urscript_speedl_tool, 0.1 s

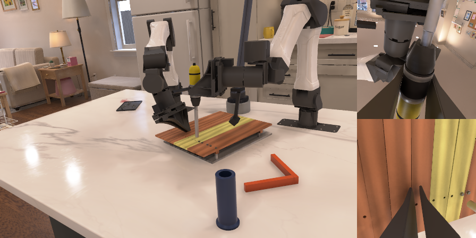R -7 355 938, 31 92 -24, 72 -39 -57, 9. L 25 214 857, -93 -3 36, -36 -5 -93, 32. Camera 411, -3 32 95, 100 10 0

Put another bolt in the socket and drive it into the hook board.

speedl(in_tool([0.000, 0.000, 0.000, 0.00, 0.00, 0.00]), a=5) # right
rq_move(223) # right
speedl(in_tool([-0.048, 0.002, 0.008, 0.06, -0.10, 0.12]), a=5) # left
rq_move(165) # left
